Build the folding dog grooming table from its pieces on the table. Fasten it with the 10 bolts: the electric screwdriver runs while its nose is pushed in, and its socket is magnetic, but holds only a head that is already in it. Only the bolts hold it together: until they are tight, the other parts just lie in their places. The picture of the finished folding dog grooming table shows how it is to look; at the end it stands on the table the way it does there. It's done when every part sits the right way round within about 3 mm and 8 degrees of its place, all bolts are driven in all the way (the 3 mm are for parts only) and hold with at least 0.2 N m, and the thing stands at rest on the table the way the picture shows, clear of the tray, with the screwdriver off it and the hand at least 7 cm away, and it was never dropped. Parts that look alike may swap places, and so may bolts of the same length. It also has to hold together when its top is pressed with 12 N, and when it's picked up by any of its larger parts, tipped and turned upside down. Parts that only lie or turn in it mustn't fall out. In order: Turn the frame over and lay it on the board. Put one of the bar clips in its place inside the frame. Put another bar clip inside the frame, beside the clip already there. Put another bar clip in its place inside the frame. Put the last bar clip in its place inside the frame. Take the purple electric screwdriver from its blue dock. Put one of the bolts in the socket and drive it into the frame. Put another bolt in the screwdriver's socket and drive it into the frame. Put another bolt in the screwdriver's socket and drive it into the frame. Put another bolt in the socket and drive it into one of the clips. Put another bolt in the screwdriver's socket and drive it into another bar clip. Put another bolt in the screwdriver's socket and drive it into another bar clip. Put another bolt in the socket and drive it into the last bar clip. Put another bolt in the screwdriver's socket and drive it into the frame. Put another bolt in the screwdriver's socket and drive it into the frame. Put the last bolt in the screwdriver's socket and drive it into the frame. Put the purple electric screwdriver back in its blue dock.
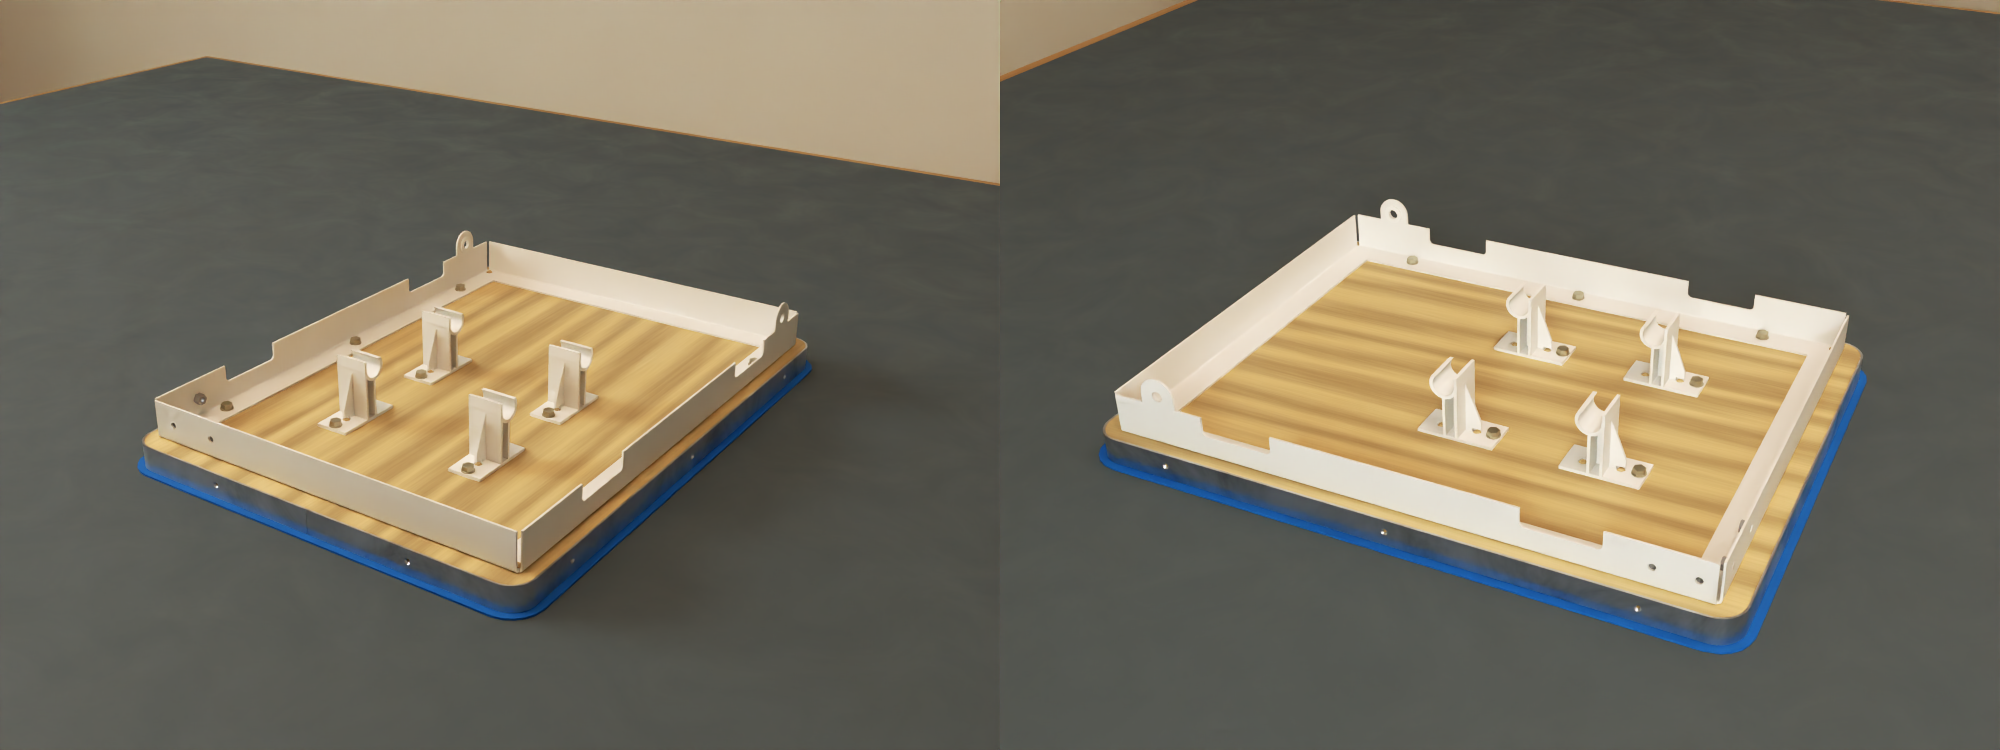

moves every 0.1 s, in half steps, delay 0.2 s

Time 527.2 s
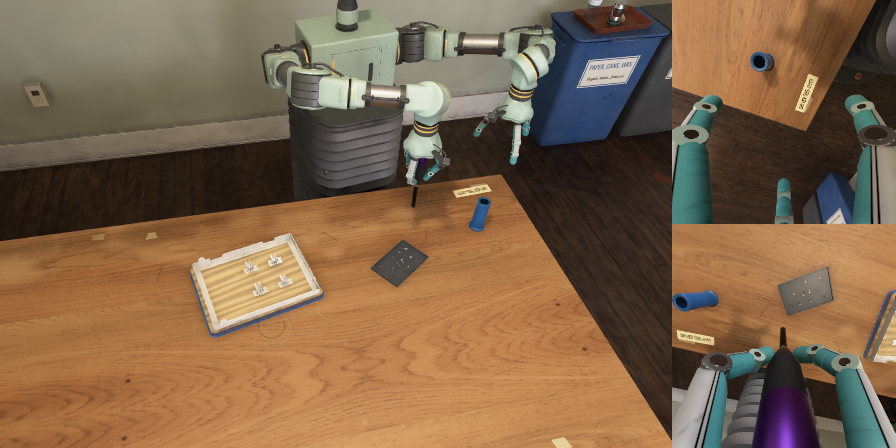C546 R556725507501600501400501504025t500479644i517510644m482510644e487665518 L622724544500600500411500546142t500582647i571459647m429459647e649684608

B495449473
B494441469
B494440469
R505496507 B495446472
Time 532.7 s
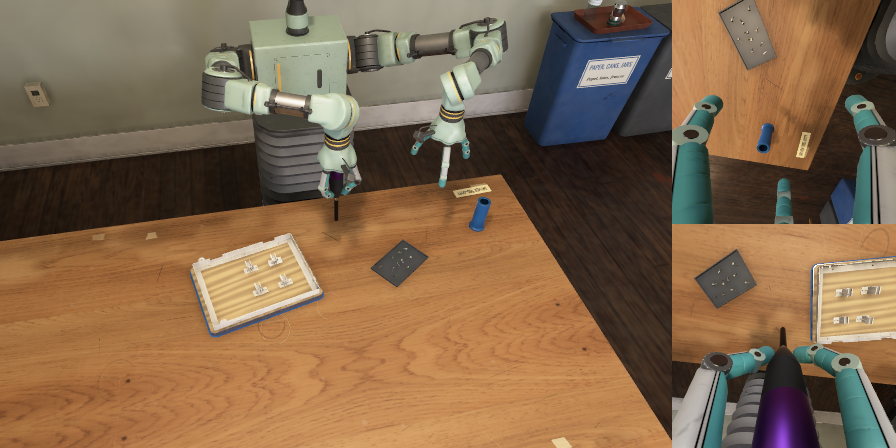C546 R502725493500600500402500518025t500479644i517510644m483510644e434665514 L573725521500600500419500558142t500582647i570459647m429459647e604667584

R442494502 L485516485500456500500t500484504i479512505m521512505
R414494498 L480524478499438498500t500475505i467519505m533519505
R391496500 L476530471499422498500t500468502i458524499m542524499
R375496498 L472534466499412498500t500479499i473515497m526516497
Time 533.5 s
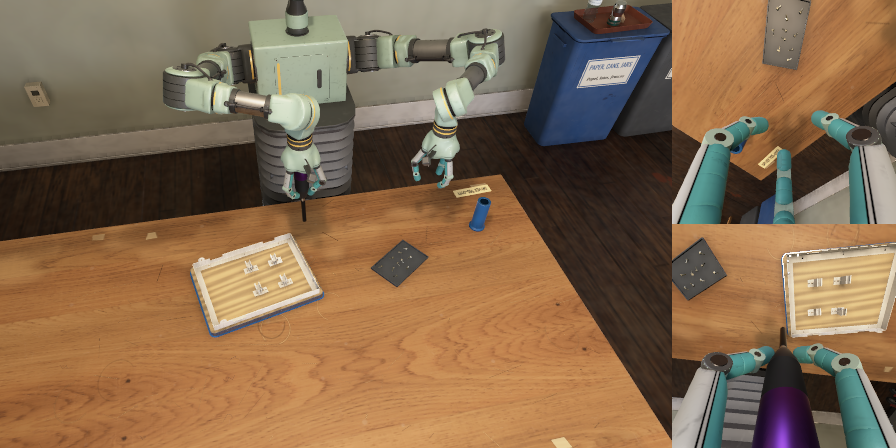C546 R477725492501600500402500518025t500479644i517510644m483510644e409664514 L568732514500600501400500499047t500542649i522487647m477487648e601671576

R370492498 L471536465499404498500t500497499i504498498m495498498
R369490496 L471536465499404498500m501501499
R370490498 L472536466498406501500t500497500i499501500m501501500
R370492498 L472536466498406501500t500495500i495503500m505502500
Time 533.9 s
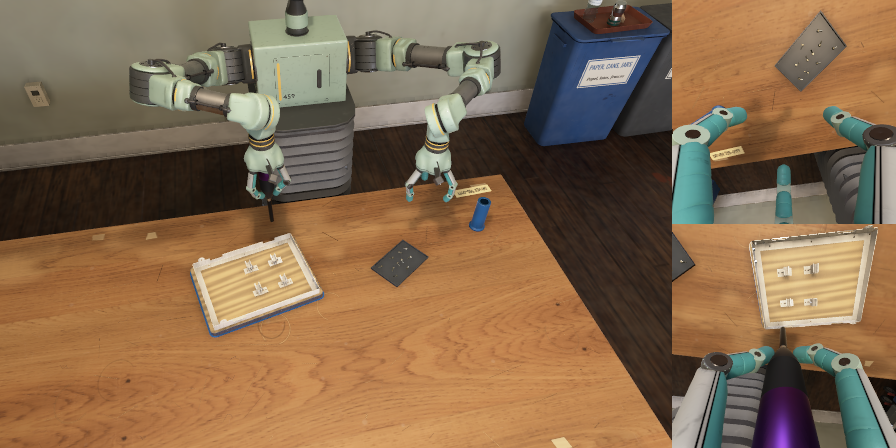C546 R455724491501600500402501518025t500479644i517510644m483510644e390664519 L563739508500600501417501444094t500556647i548473647m453473647e598676568

R371496500 L473536468498404501500t500494500m506503500
R384496499 L474534466499404498500t500499500i498501500m502501500e469528459
R399496499 L476534465499404498500t500490499i487507498m513508498
R426494500 L476534465499404498500t500481496i476514494m524514494
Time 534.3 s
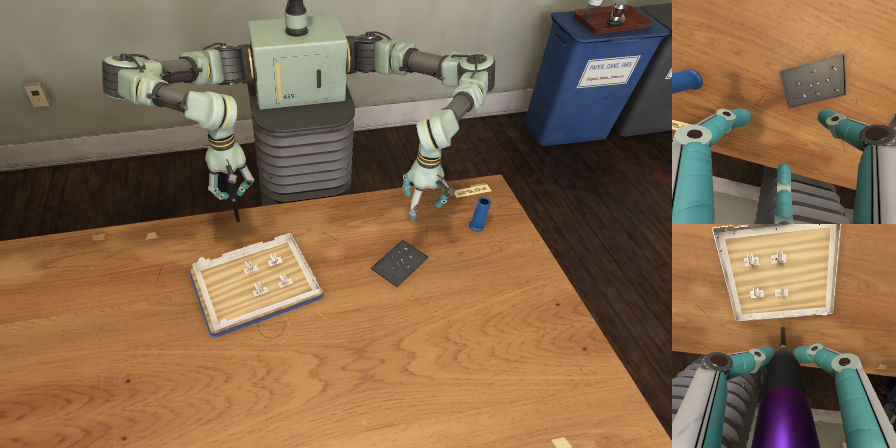C546 R432724490501600500402501518025t500479644i517510644m483510644e372666528 L558746501500600501460501408083t500550647i543475646m457475647e595682562

R450494500 L474536466500404500500t500471493i466520488m534519488
R475494502 L474536466498404501500t500476492i473515487m527515487
R490494502 L473536468498406501500t500483491i482510487m518510487
L475536467498406501500t500512500i513493496m487493496
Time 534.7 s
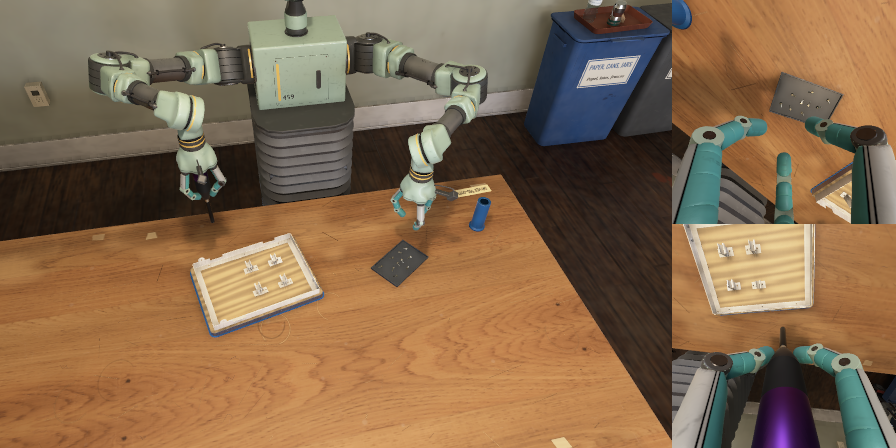C546 R417724490501600501402501518025t500479644i517510644m483510644e362668534 L554752494500600501517501401035t500530643i520488641m480488641e590687555

L475534467500404500500t500513498i512493500m487493500
L474534466500404500500t500513496
L474536466499404498500t500496495i502499501m498499501
L471540465499404498500t500493497i497502500m504502500
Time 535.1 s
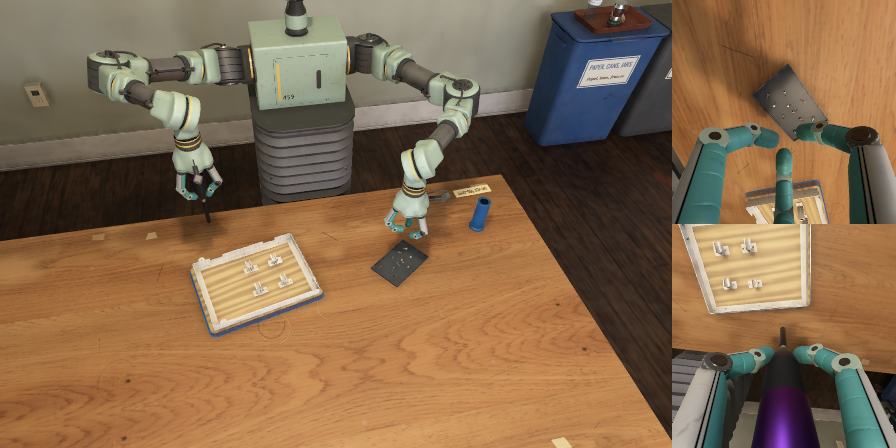C546 R416724489500600501402500518025t500479644i517510644m483510644e362668535 L549759488499600501568501426026t500527638i516491632m484491632e584693550

L472544466499404498500t500493499i496502500
L474554470498414501500t500492499i495502500m505503499
L481566478498428501500t500495500i496502500m504502500
L489570485498452501500t500496500
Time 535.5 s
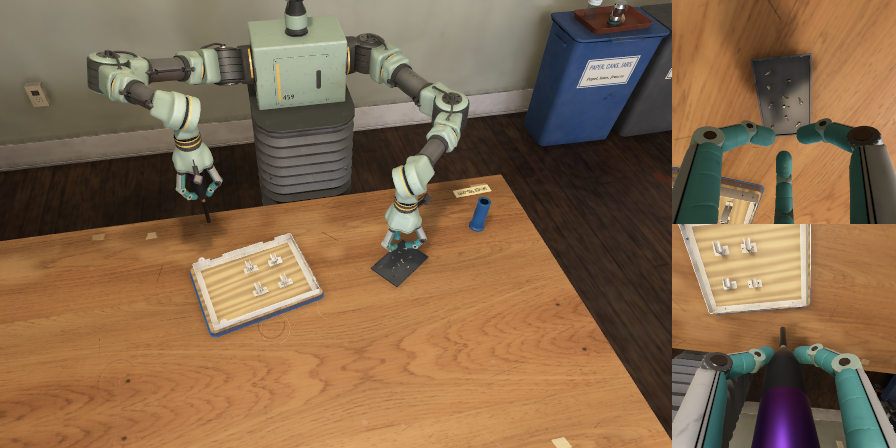C546 R416724489500600501402500518025t500479644i517510644m483510644e362668535 L545766481500600501597500475023t500523633i516491633m484491633e577700544

L495564493500474500500t500496500
Ri468482475 L500546500t500498499i497502498m503502498
L500530504t500494496i491505494m509505494
L502514504t500499500i501500500m499500500
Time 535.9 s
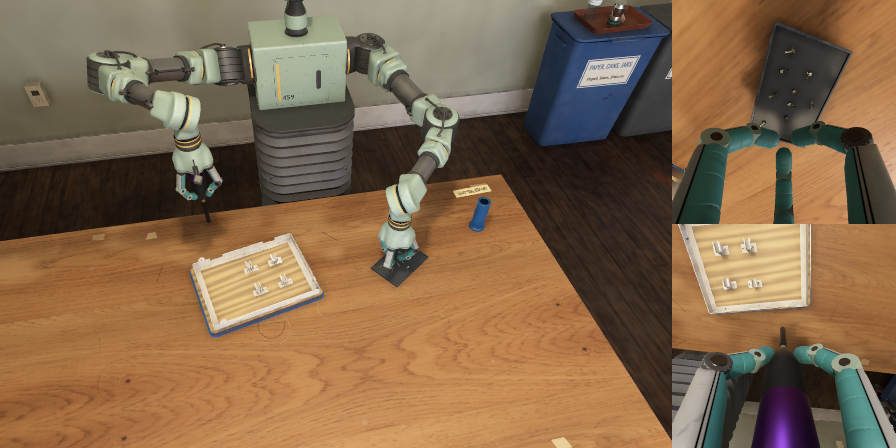C546 R416724489500600501402500518025t500479644i517510644m483510644e362668535 L542778478500600501600500510014t500517633i512493633m488493633e572709541

Li503498502m497498502
L501500502t500501502
L501500502
hold
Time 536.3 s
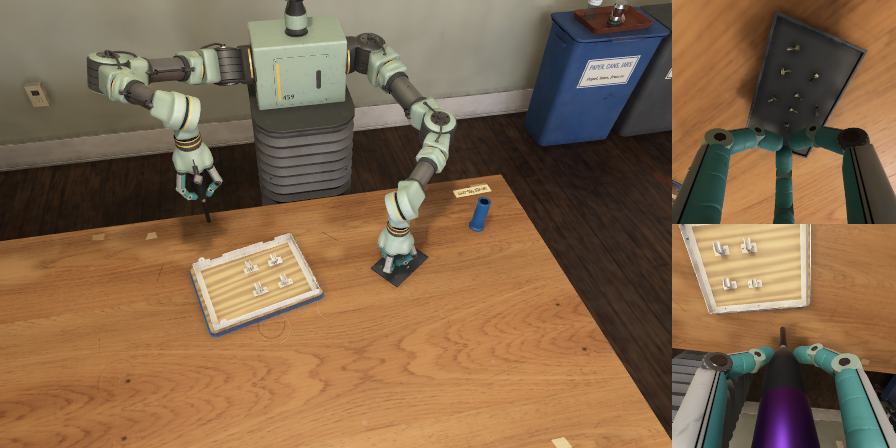C546 R416724489500600501402500518025t500479644i517510644m483510644e362668535 L542782477500600501599500510009t500514632i510494631m490494631e571712541

hold
L502498504
hold
hold
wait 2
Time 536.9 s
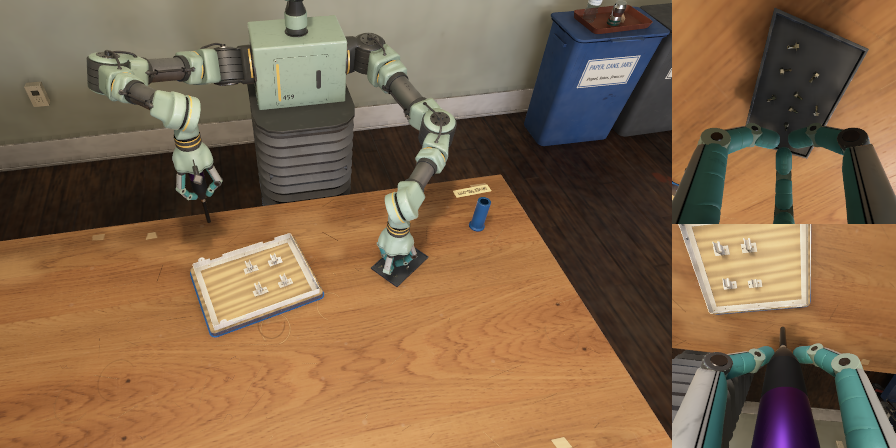C546 R416724489500600501402500518025t500479644i517510644m483510644e362668535 L542783477500600501599500510012t500514633i512493632m488493633e571712541

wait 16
Rt501521489
Rt501521489
Rt501520489
Rt501520489
Rt501520489
Rt501521489
Rt501521489
Rt501520489
Rt501520489
Rt501521489i468481474
Rt501521489
Rt501521489
Rt501521489
Rt501521489
Rt501521489
Rt501521489
Rt501521489
Rt501521489
Rt501521489m532485477
Rt501521489
Rt501521489
Rt501521489
Rt501521489
Rt501521489
Rt501521489
Rt501521489m531485477
Rt501521489
Rt501521489i468482474
Rt501521489
Rt501521489
Rt501521489
Rt501521489
Rt501521489
Rt501521489
Rt501521489
Rt501521489
Rt501521489
Rt501521489
Rt501521489 L501502502
Rt501521489 L501508502
Rt501521489 L503518501
Rt501521489 L504524500
Rt501521489 L504526500
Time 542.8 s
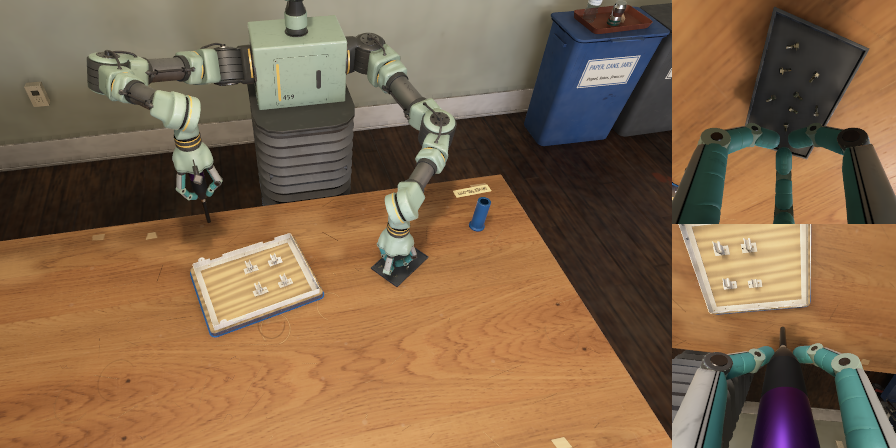C546 R416724489500600501402500518025t500479644i517510644m483510644e362668535 L542783477500600501599500510012t500514633i512493632m488493633e571712541

Rt501521489 L502522499
Rt501521489 L501516502
Rt501521489 L501508502
Rt501521489 L501502502
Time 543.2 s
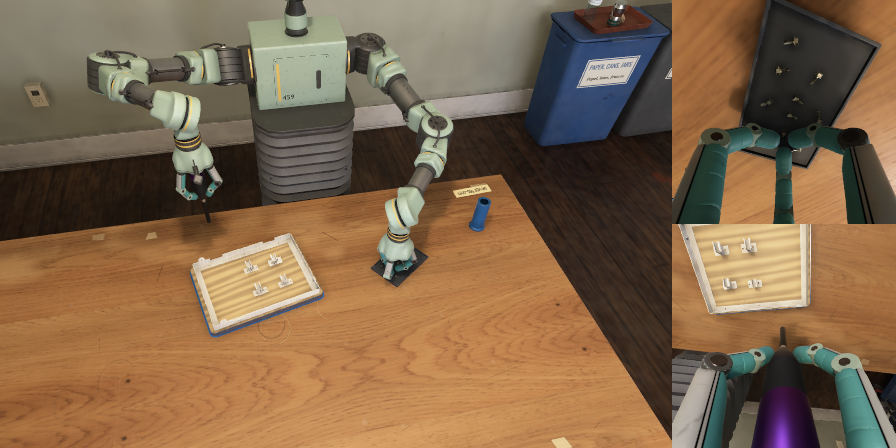C546 R416724489500600501402500518025t500479644i517510644m483510644e362668535 L542788477500600501599500510012t500514633i512493632m488493633e569715541

Rt501521489 Lt500498500i498501500m502501500
Rt501521489 Li498501499m501501499
Rt501521489 Lt500497498i496503497m504503497
Rt501521489 Lt500495497i494504496m506504496
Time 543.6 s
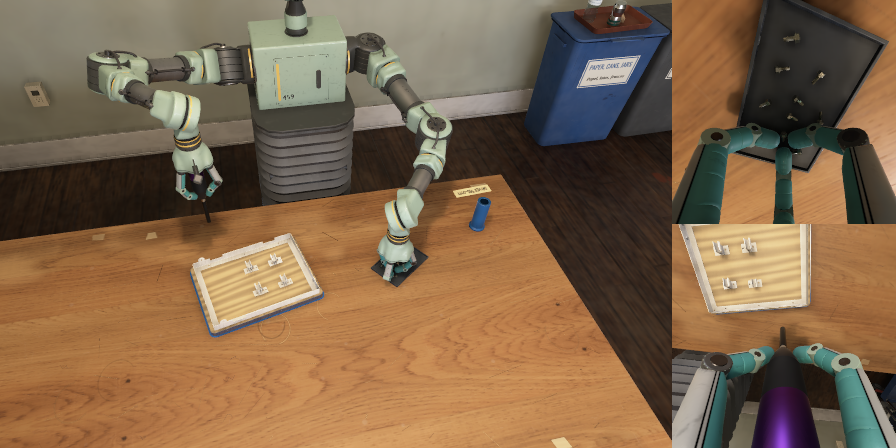C546 R416724490500600501402500518025t500479644i517510644m483510644e362668535 L542789476500600501599500510011t500513632i512493632m489493632e569716541

Rt501521489 L502500504
Rt501521489 Li496502498m504502498
Rt501521489 Lt500499501i498501500m501501501
Rt501521489 Lt500500501i499501500
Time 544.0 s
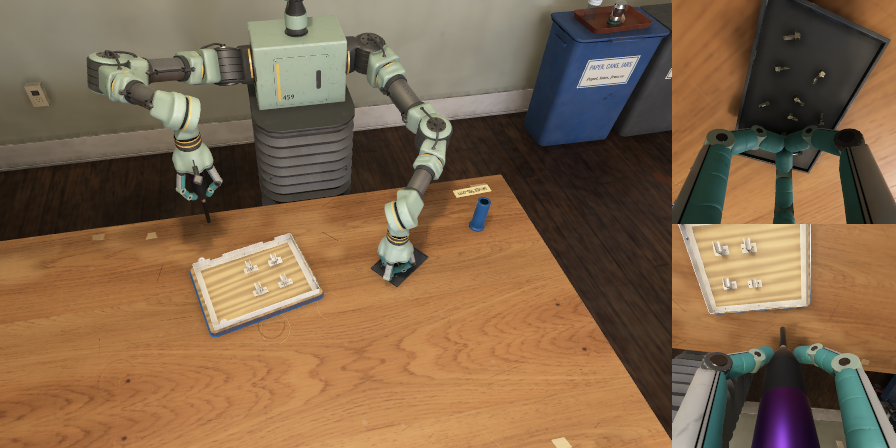C546 R416724489500600501402500518025t500479644i517510644m483510644e362668535 L542790476500600501599500510001t500509630i507496630m493496629e569716541

Rt501521489 Lt500499500
Rt501521489 Li498501499m502501499
Rt501521489
Rt501521489 L502496504
